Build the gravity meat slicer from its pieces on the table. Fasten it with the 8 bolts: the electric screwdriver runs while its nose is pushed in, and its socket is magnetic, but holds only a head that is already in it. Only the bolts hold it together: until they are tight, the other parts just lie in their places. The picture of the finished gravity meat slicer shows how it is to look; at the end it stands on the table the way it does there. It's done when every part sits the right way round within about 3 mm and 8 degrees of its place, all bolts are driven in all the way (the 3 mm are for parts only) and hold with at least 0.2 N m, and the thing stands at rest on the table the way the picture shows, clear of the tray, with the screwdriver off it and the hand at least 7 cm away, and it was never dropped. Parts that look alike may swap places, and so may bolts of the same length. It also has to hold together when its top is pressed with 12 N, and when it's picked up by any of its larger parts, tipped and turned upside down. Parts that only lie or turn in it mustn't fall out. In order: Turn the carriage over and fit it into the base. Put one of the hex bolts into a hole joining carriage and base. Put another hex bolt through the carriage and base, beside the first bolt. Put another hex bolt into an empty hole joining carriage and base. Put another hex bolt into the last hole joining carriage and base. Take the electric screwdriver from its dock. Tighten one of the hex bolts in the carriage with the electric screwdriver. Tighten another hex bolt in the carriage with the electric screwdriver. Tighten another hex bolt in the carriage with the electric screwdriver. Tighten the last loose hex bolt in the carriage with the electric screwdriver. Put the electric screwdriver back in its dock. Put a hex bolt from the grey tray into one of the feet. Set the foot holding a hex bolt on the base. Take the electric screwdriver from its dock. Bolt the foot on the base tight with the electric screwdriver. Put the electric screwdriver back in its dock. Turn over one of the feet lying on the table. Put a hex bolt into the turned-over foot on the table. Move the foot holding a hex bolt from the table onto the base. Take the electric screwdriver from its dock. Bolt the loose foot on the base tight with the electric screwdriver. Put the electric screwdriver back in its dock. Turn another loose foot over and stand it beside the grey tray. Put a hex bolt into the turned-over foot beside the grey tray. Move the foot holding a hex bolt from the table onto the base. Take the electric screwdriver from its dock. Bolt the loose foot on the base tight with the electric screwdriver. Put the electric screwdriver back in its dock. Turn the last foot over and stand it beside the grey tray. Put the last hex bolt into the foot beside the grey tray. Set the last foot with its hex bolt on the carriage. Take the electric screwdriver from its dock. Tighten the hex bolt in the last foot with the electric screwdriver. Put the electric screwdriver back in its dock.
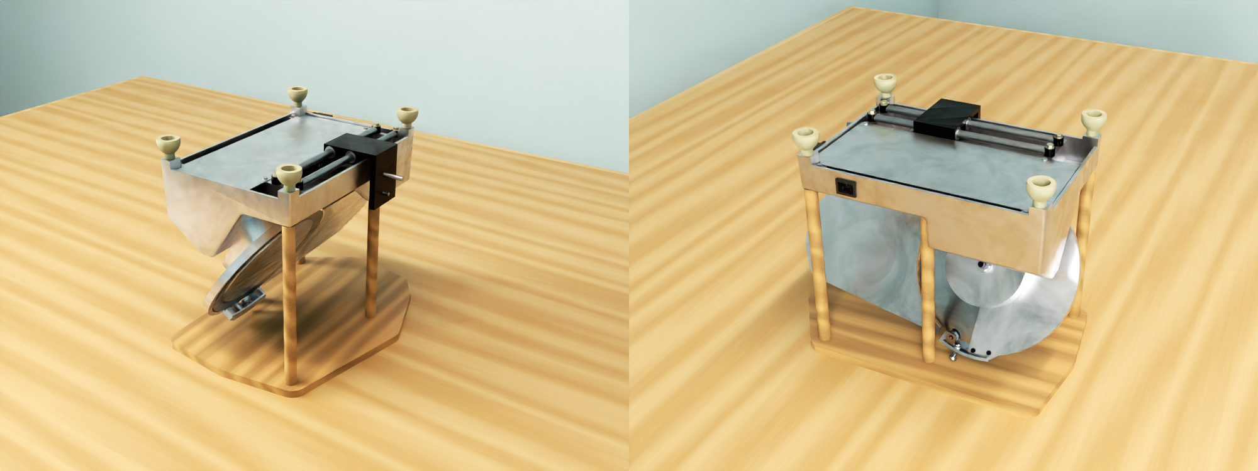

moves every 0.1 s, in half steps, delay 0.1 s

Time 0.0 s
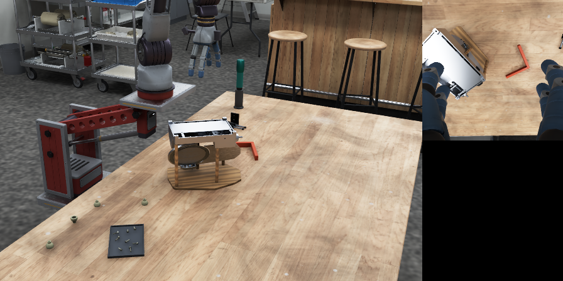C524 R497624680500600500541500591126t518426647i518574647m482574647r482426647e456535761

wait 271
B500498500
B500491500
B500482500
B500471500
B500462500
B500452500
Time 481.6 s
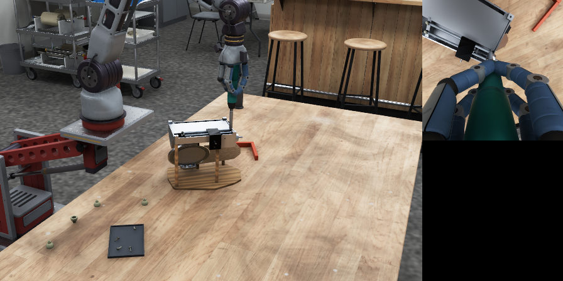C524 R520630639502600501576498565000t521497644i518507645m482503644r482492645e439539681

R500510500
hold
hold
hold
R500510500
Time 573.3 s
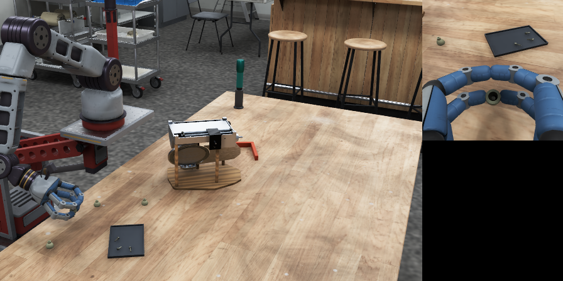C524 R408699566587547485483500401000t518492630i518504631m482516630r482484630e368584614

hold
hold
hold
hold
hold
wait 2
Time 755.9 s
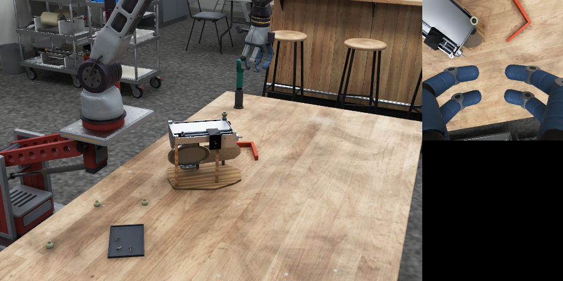C524 R536619654496600504557498582030t518477631i518523631m482523631r482477631e450544682

R431498410500490502500
R429498414500492502500
R426498422498492502500
R424500424498492502500
R421502428500490502500
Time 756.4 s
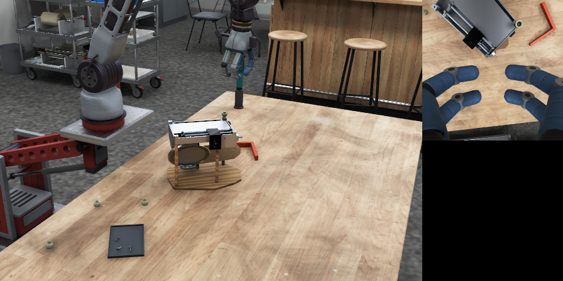C524 R519618632495600504550499586030t518477631i518523631m482523631r482477631e440541677

R419504429500490502500
R417512435500492502500
R416520441500492502500
R418534447500490502500
R423548454500490502500
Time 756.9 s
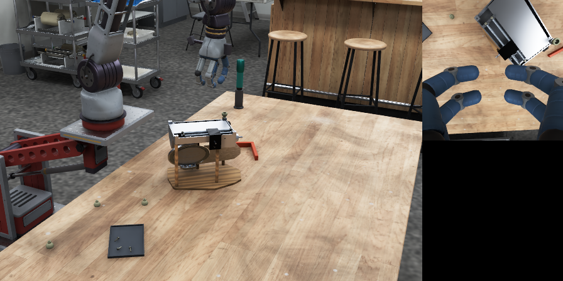C524 R498621616494600504543499590030t518477631i518523631m482523631r482477631e432538673

R429560460498490502500
R437572465498492502500
R442580469500492502500
R446588474500492502500
R448592478500490500500
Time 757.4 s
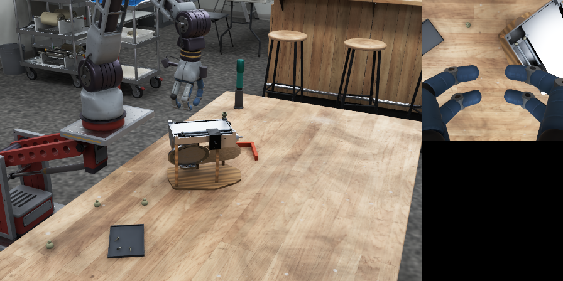C524 R481639606492600504536499593030t518477631i518523631m482523631r482477631e429539668

R449594482500490500500
R451596482500492502500
R451596484498492502500
R451598484498492502500
R451596486500490500500
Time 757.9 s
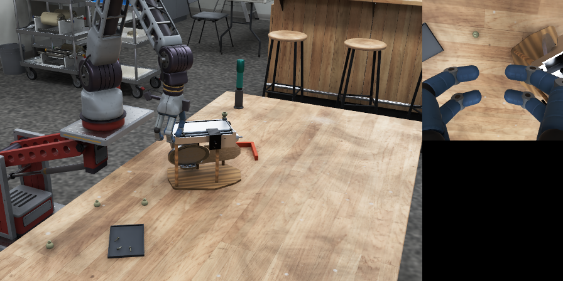C524 R470660602491600503529499596030t518477631i518523631m482523631r482477631e430542661

R451594486500490500500
R447592484500492502500
R447592486498492502500
R449592486498492502500
R453584490500492500500
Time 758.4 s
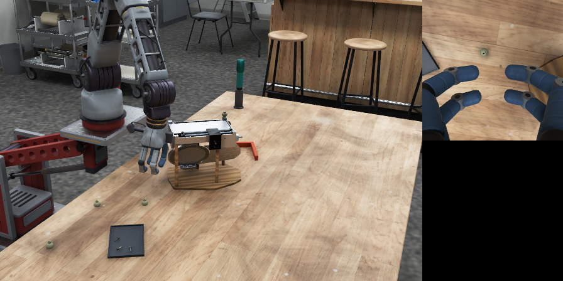C524 R457685598490599503522499598030t518477631i518523631m482523631r482477631e432550648

R461572491500492500500
R468554495
R480536496498496502500
R488520497
hold
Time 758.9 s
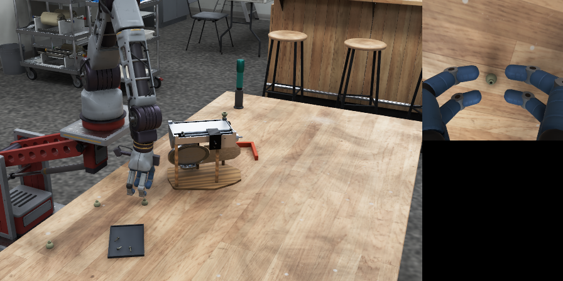C524 R448701596490599502516500599030t518477631i518523631m482523631r482477631e432557638

R498502500
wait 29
Ri500499500m500499500r500501500
R500504500
R500508500t500502498i500495498m500495498r500505498
R500516500t500506497i500491496m500491496r500509496
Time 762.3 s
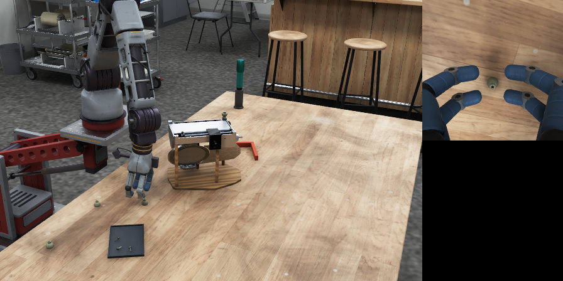C524 R447703595489599502516500599029t518477631i518522631m482522631r482477631e432558637

R500524500t500507497i500489495m500489495r500511495
R500530500t500500501i500503501m500503501r500498501
R500530500i500506503m500506503r500495503
R500524498r500493504
R500518498
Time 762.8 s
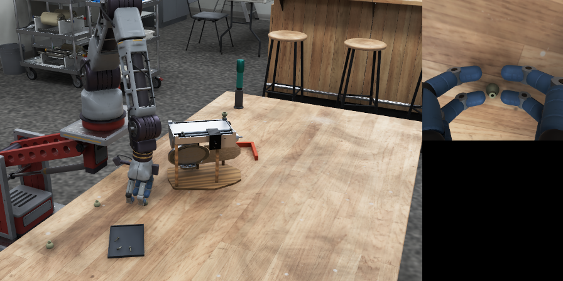C524 R447709595489599502516500599025t518479630i518520630m482520630r482480630e435563633

R500512500
R500508500
hold
R500502500
hold
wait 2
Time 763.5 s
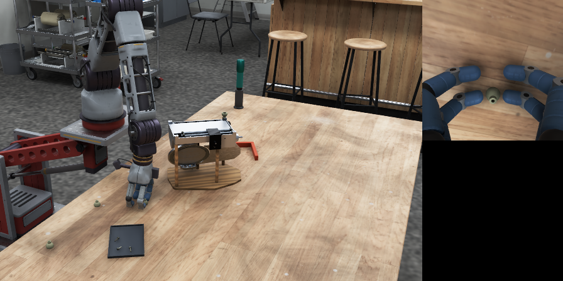C524 R447711595489599501516500599026t518479630i518521630m482521630r482479631e435564632

Rt500504500i500497500m500497500r500503500
Rt500507500i500495500m500495500r500505500
hold
Ri500495500m500495500r500505500
Rt500502500i500495500m500495500r500505500
Rt500502500i500495500m500501500r500499500
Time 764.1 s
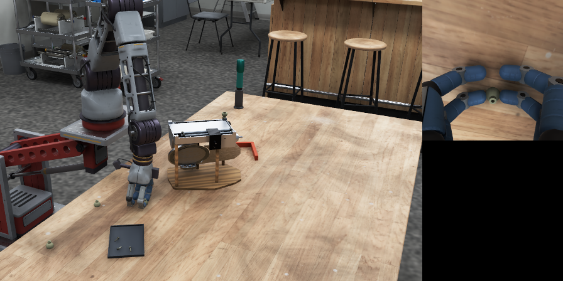C524 R447711595489599501516500599014t518485630i518515630m482516631r482484631e435564632

Rt500503500i500495500m500501500r500499500
Rt500503500i500495500
Rt500503500i500495500
Rt500503500i500495500
Rt500503500i500495500
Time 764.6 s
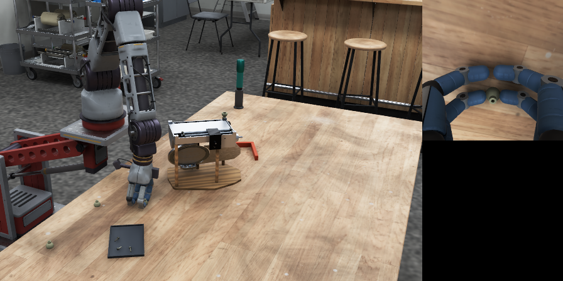C524 R447711595489599501516500599002t518490630i518508631m482517631r482483631e435564632

Rt500503500
Rt500503500
Rt500503500
Rt500504500
Rt500500499i500497498m500498499r500502499
Rt500501498i500495497m500495498r500505498
hold
Rt500502498i500494497
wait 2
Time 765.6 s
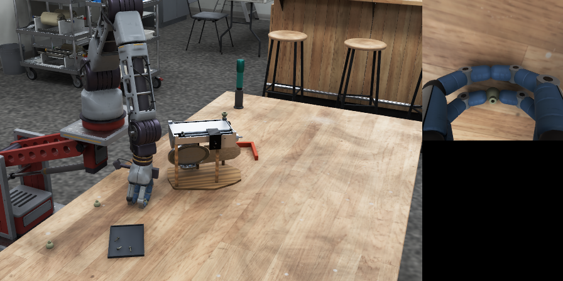C524 R447711595489599501516500599000t518492630i518504630m482515630r482484630e435564632

hold
Ri500496498
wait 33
R500498500
R500496500502500502500
R502490500503500512500
R502486500504500524500
R502484500507500537500
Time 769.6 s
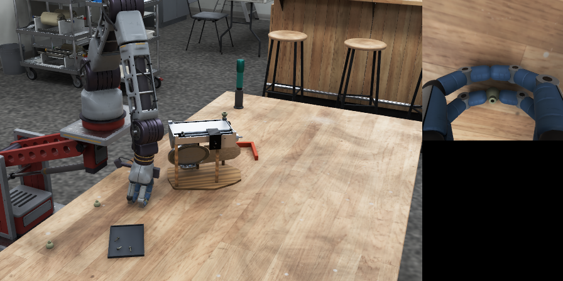C524 R447710595484599503516500599000t518492630i518504630m482515630r482484630e436564632

R502484500508500547500
R504488498508500553500
R504490498508500555500
R504494498510500555500
R506494498510500555500
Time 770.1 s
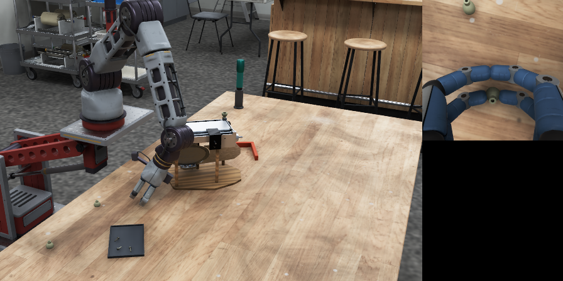C524 R446706595442581510516500599000t518492630i518504630m482515630r482485630e452576631

R508496499510500555500
R508496499510500555500
R508498501510500553500
R506498500510500553500
R506498500508500553500
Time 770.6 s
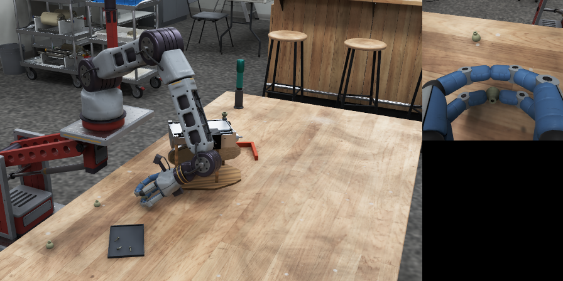C524 R448703595414550514517500599000t518492630i518504630m482515630r482485630e464593628

R506500500508500549500
R504500500507498539500
R502500500506500527500
R500500500
R500502500502500504500
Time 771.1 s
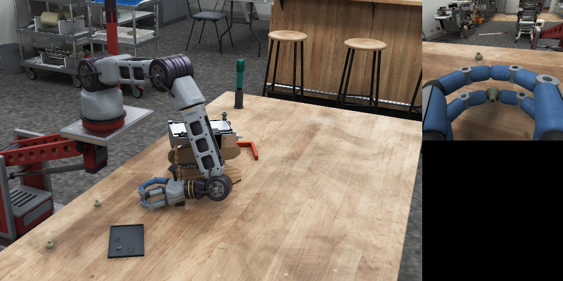C524 R449702595403518516517500599000t518492630i518504630m482515630r482485630e471614625

hold
hold
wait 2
R500502500
R498504500
R500508500
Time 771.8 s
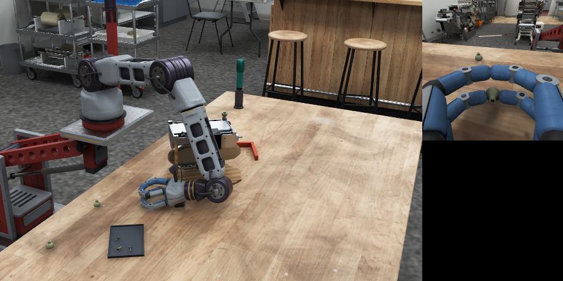C524 R448702595403518516516500599000t518492630i518504630m482515630r482485630e472615625

R500508500
R500508498
R500506498
R500506500
R500506500
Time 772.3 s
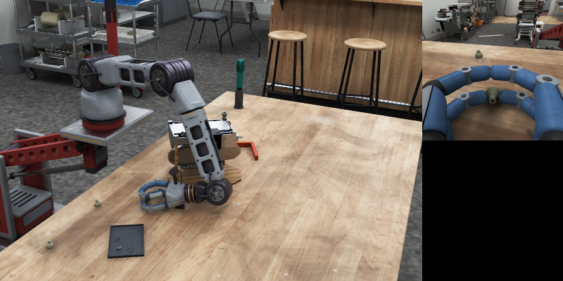C524 R448704595403517516516500599000t518492630i518504630m482515630r482485630e472616625

R500506500
R500500500
hold
hold
hold
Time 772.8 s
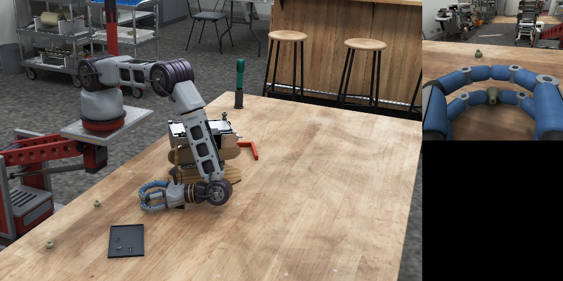C524 R448704595403518516516500599000t518492630i518504630m482515630r482485630e472617625

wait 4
Rt500501499i500498498m500497499r500503499
Rt500495500i500506499m500501499r500499499
Rt500488502i500516500m500506500r500494500
Rt500486501i500518501m500507501r500493501
Rt500490500i500514501m500507501r500493501
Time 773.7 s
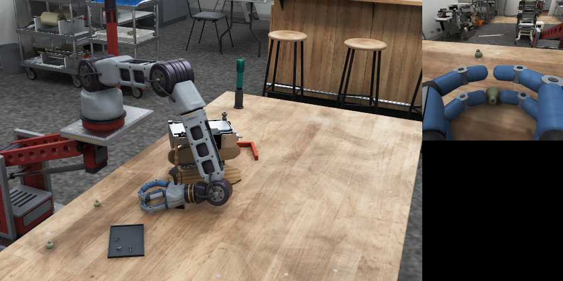C524 R448704595403518516516500599012t518484631i518512630m482518630r482482630e472617625

Rm500504500r500496500
hold
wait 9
R500496500
R500492498500500498500
R500486498497500488500
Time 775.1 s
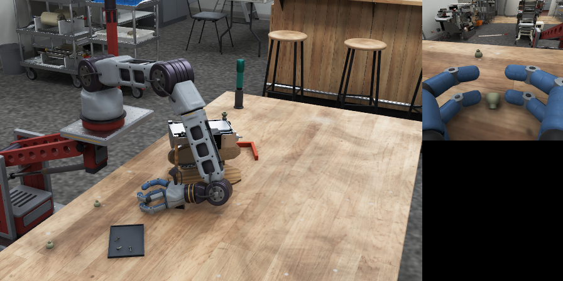C524 R448704595403518516516500599030t518477631i518523631m482523630r482477630e472616625

R500482500496500474500
R500482502493500459500
R500486500492500447500
R498492500489500439500
R496496500489500437500
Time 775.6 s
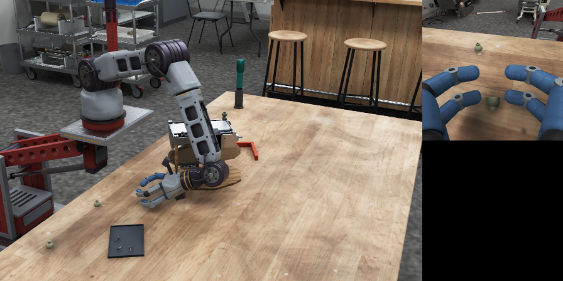C524 R449701595413547514516500599030t518477631i518523631m482523630r482477630e464593628

R494502502489502437500
R494504502491502437500
R494504502489500437500
R494506502489500437500
R494506502491500439500
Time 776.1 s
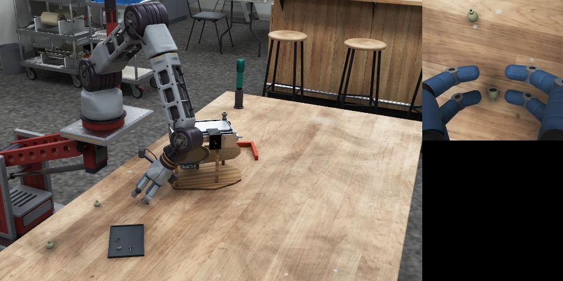C524 R448703595450586508516500599030t518477631i518523631m482523630r482477630e447569633

R496508500492500445500
R498504500491500457500
R498504500494500471500
R500502500497500486500
R500502498
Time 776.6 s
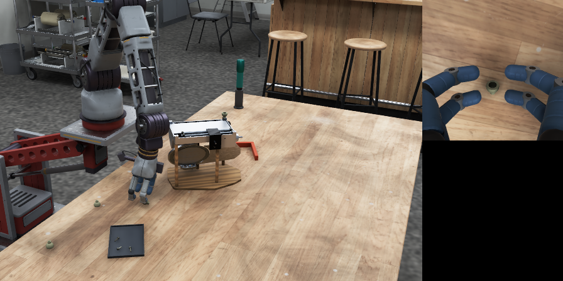C524 R448705595485599502516500599030t518477631i518523631m482523630r482477630e436561635

hold
hold
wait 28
R500502500t500501500
R498506502500502500500t500504499i500496498m500497499r500503499
R496512502i500495498m500496499r500504499
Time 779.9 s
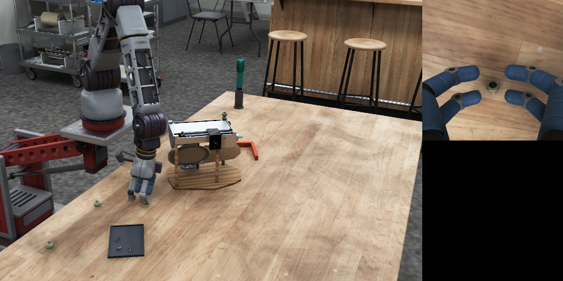C524 R448706595486599502516500599028t518478630i518522630m482523630r482477630e436561634

R494516502500504500500
R494520502500504500500m500497499r500503499
R496518502t500498501i500502502m500501501r500499501
R500514500
R500508500
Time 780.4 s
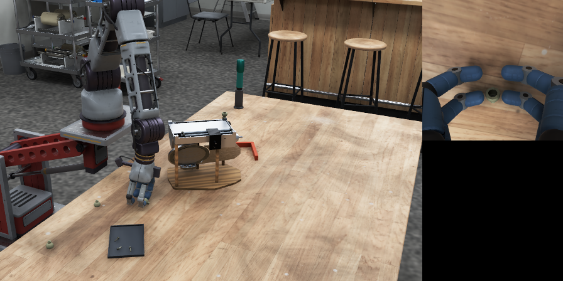C524 R447710595486599503518500598024t518480630i518520630m482520630r482480630e436564632

R500506500
Ri500501500
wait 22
Rt500502500i500498500m500499500r500501500
Rt500505500i500495500m500495500r500505500
Rt500505500i500495500
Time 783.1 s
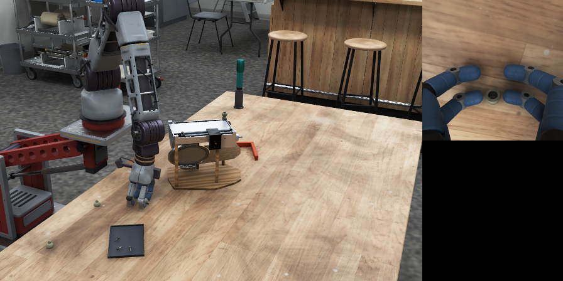C524 R447711595486599503518500598025t518480631i518520631m482521630r482479630e436564632

Rt500504500i500495500m500495500r500505500
Rt500503500i500495500m500495500r500505500
Ri500495500m500501500r500499500
Rt500503500i500495500m500501500r500499500
Rt500503500i500495500
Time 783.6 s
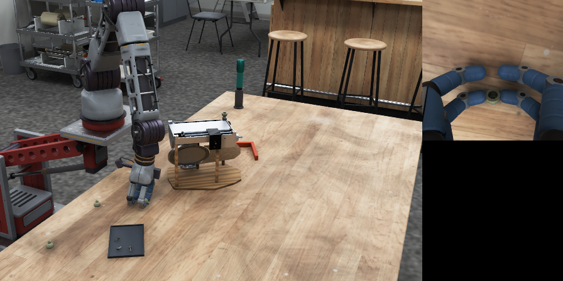C524 R447711595486599503518500598012t518485631i518514631m482517631r482483631e436564632

Rt500504500i500495500
Rt500504500i500495500
Rt500504500i500495500
Rt500503500
Rt500503500
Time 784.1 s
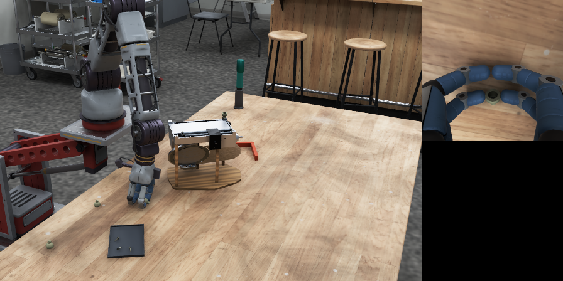C524 R447711595486599503518500598000t518491631i518507631m482518631r482482631e436564632

Rt500503500
Rt500504500
Rt500500499i500497498m500498499r500502499
Rt500501498i500494497m500495498r500505498
Rt500501497i500494496
Ri500494497m500495498r500505498
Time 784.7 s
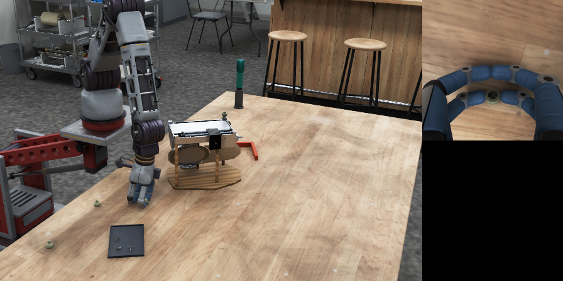C524 R447711595486599503518500598000t518492631i518505631m482517630r482483630e436564632

hold
hold
Rt500503499
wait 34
R500496500
R500492500
R500482500
R502474500
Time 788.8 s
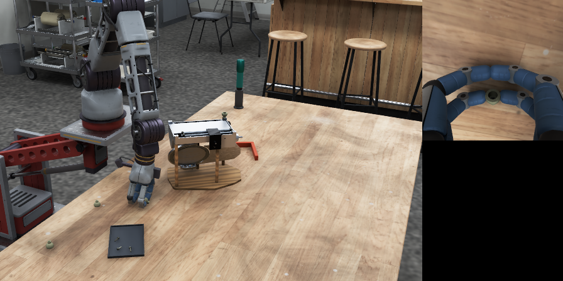C524 R447710595486599503518500598000t518492631i518504631m482516630r482484630e436563633

R502472500
R502478500
R500486500
hold
hold
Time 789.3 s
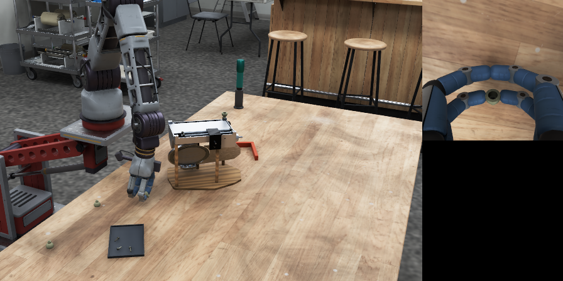C524 R448704595486599503518500598000t518492631i518504631m482516630r482484630e435560635

hold
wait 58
R500500500500504500500
R500500500502508502500
R502500500504516506500
R504500500505524512500
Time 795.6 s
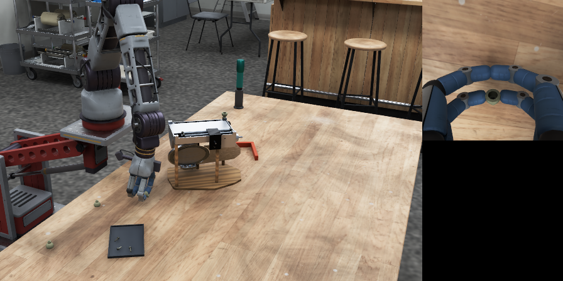C524 R447704595484599505524499597000t518492631i518504631m482516630r482484630e435561635

R506498498505534516500
R506498498509540519500
R506498498511546519500
R506498498512548521500
R506498498515548519500
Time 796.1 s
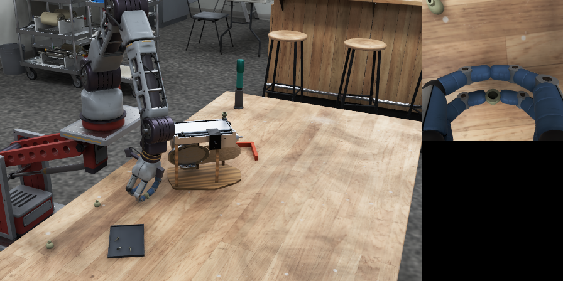C524 R449704596474595517553499585000t518492631i518504631m482516630r482484630e439565632

R506500498517548519500
R504500496517550517500
R504500498519550516500
R502500498521548512500
R504500498521548512500
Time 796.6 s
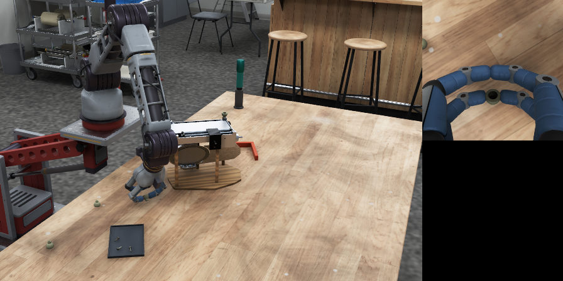C524 R450703596474585545586499551000t518492631i518504631m482516630r482484630e440577622

R504500496523548510500
R502500498523550508500
R502500498524550506500
R502498498524548504500
R502500498524548500500
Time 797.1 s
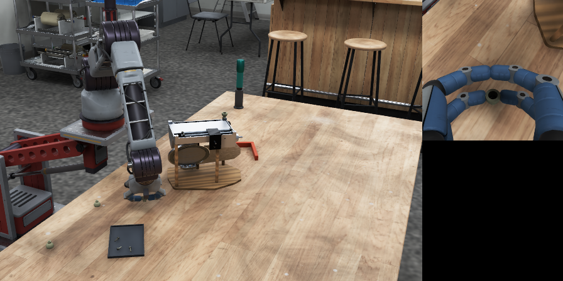C524 R452702596493572569599500511000t518492631i518504631m482516630r482484630e434587613

R500500500524550498500
R502498500524550498500
R500498500524550496500
R500500500525548494500
R500500502523548490500
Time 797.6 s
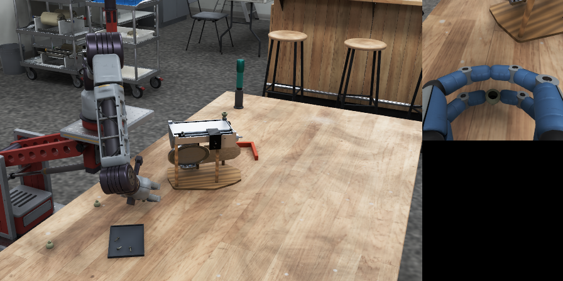C524 R453702596526556578595500468000t518492631i518504631m482516630r482484630e422594606

R502500502523550488500
R498498502521550488500
R500502502519548487500
R500500504517546485500
R500500504515542485500
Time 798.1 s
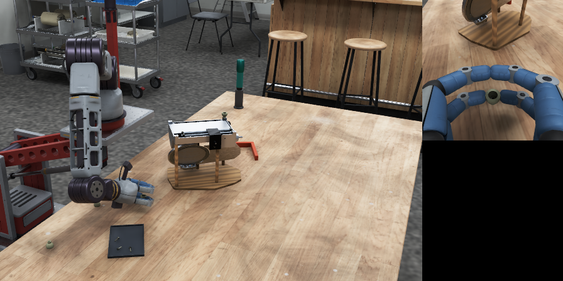C524 R454701596563538568573500432000t518492631i518504631m482516630r482484630e410597603

R500500504511534487500
R502500502509524491500
R500502500504516494500
R500500500502508498500
hold
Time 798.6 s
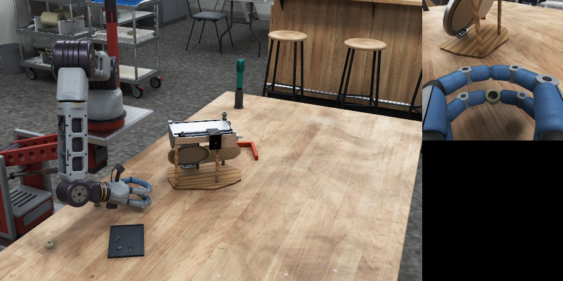C524 R455701596578529556559500419000t518492631i518504631m482516630r482484630e405598602

hold
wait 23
R500502500500500498500
R500506500
R500510502498500498500
R500512502496502498500
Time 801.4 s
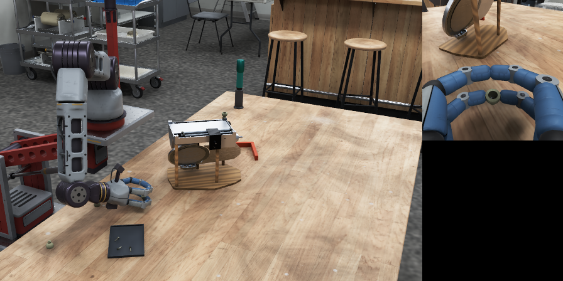C524 R455701597578528556559500419000t518492631i518504631m482516630r482484630e404598602

R498512502496502496500
R498510500
R500508500498500498500
R500506500
R500504500
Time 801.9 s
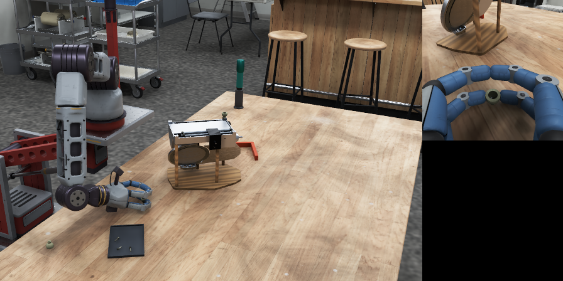C524 R455704597579528555558496419000t518492631i518504631m482516630r482484630e404601601

R500504500
R500504500
R500506500
R500500500
hold
